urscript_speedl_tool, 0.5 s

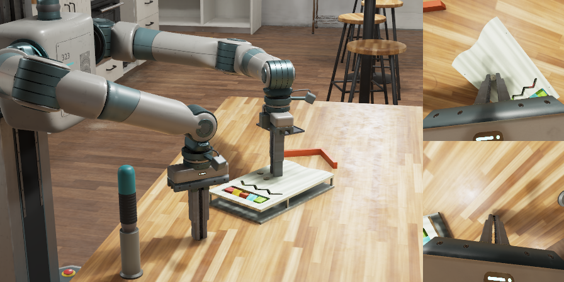R -35 704 1443, 0 100 1, -91 1 -41, 7. L 164 668 1735, 0 100 0, 21 0 -98, 16. Base. Camera 720, 0 32 95, 100 1 0

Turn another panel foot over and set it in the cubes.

speedl(in_tool([0.000, 0.000, 0.000, 0.00, 0.00, 0.00]), a=5) # right
rq_move(255) # right
speedl(in_tool([-0.001, 0.001, 0.015, 0.01, 0.01, -0.13]), a=5) # left
rq_move(255) # left
set_base([0.000, 0.000, 0.000])
